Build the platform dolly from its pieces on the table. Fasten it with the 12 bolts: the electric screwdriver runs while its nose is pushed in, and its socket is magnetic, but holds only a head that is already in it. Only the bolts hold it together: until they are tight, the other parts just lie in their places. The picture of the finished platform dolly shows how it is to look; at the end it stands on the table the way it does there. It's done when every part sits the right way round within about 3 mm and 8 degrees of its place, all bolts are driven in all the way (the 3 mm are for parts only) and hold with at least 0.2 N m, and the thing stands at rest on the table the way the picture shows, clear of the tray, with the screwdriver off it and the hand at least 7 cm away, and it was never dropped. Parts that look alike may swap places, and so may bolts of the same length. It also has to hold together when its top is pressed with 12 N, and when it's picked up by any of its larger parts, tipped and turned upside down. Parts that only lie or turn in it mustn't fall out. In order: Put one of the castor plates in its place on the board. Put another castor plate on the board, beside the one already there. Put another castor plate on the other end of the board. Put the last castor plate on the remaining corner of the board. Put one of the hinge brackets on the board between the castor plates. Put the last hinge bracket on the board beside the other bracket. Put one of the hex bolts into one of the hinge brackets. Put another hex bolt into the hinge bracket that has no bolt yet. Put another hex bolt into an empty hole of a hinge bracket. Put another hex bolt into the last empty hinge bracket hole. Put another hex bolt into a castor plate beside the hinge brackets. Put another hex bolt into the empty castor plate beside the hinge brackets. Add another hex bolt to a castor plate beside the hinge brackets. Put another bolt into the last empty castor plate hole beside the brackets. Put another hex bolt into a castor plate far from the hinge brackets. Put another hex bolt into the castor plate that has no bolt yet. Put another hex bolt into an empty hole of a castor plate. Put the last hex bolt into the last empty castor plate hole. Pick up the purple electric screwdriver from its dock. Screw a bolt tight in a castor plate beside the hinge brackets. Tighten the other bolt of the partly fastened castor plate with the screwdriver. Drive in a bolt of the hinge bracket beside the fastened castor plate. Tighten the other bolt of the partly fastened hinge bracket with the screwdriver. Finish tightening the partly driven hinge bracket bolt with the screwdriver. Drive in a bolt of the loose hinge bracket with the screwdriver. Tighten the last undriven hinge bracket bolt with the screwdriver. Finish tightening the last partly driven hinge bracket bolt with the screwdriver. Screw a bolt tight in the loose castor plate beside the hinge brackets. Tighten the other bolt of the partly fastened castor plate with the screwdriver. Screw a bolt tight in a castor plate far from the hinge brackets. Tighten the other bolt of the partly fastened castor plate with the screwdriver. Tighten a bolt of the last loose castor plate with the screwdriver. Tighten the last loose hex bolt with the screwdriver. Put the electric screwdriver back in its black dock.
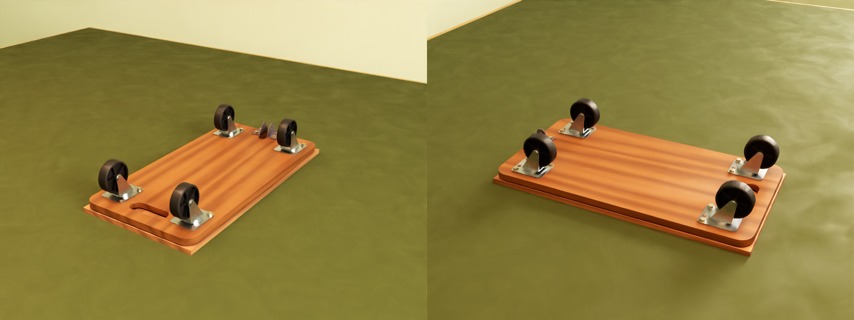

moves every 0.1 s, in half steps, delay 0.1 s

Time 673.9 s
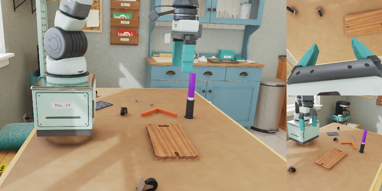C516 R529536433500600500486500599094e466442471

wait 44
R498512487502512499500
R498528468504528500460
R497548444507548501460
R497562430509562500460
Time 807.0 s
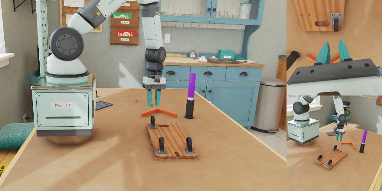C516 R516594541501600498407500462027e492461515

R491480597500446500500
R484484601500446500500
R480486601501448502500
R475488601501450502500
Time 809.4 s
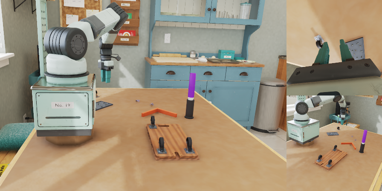C516 R442594643501600499576499435032e464499573

R422536531500468500500
R441534520501478502500
R461524512501486502500
R483512506
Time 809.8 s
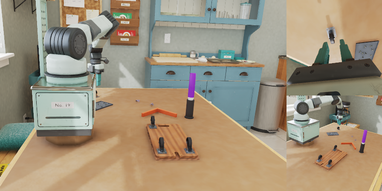C516 R428601648500600499587500451032e454508578

hold
hold
hold
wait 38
R500506500
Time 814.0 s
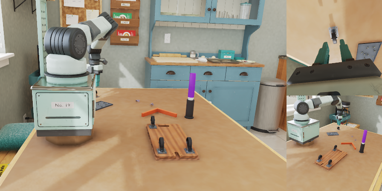C516 R428601648500600499587500451032e454508579

R499516498
R499528498
R502536499500498500500
R502536499
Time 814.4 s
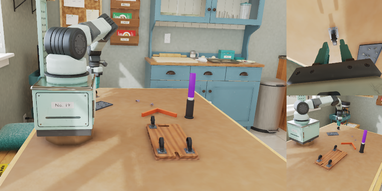C516 R428608647500600499587500451032e454511579

R499530498
R497520499
R498512501
R501506502
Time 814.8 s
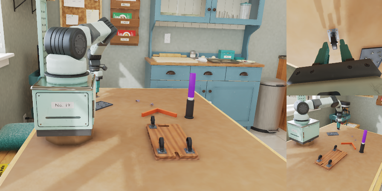C516 R428611647500600499587500451032e453515580

hold
R500500500
R500500500500500500468
hold
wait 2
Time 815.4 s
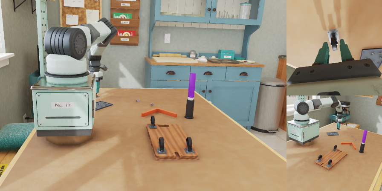C516 R428612647500600499587500451024e453515580

hold
hold
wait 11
R500496500
R502480499
